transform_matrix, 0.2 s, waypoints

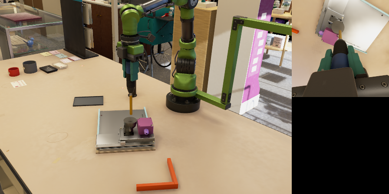R 373 50 267, -1 1 -100, 1 -100 -1, 32. Camera 991 820 658, -60 -67 -44, -75 66 2
matrix: 1.000 0.013 -0.008 0.373 0.013 -1.000 0.006 0.050 -0.008 -0.006 -1.000 0.267; gripper: 0.032

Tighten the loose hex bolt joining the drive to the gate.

matrix: 1.000 -0.004 -0.006 0.410 -0.004 -1.000 -0.002 0.033 -0.006 0.002 -1.000 0.255; gripper: 0.022
